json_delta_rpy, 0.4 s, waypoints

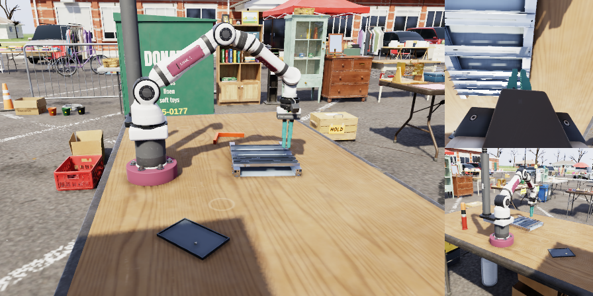R 490 29 75, -1 -1 -100, 98 -22 -1, 6. Camera 49 -1078 455, 17 93 -32, 98 -18 0

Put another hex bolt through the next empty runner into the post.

{"arm": {"position": {"x": 29.0, "y": 35.4, "z": -18.8}, "rotation": {"roll": 0.2, "pitch": -0.3, "yaw": 3.8}, "grip": 0.00}}
